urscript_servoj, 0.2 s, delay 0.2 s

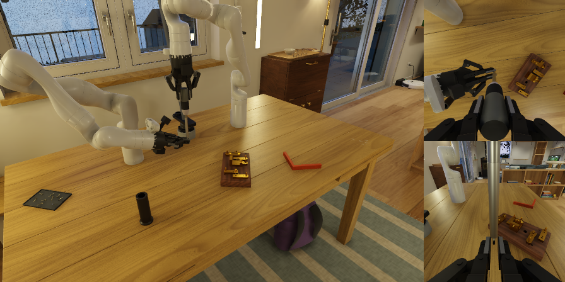R joints -64 58 -51 131 -36 42 143, 333 -190 180, -1 94 -33, 100 1 0, 10. L joints 54 39 -20 41 13 101 122, 331 -169 372, 0 -1 -100, 16 99 -1, 31. Camera 1186 -616 687, -73 49 -48, 57 82 -3
servoj([-1.1214, 1.0112, -0.8930, 2.2879, -0.6210, 0.7244, 2.4958]) # right
rq_move(225) # right
servoj([0.9458, 0.6800, -0.3526, 0.7103, 0.2242, 1.7685, 2.1215]) # left
rq_move(162) # left

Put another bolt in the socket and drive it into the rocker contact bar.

servoj([-1.1256, 1.0108, -0.8878, 2.2836, -0.6140, 0.7326, 2.4945]) # right
servoj([0.9361, 0.6687, -0.3547, 0.7295, 0.2222, 1.7624, 2.1245]) # left
rq_move(255) # left
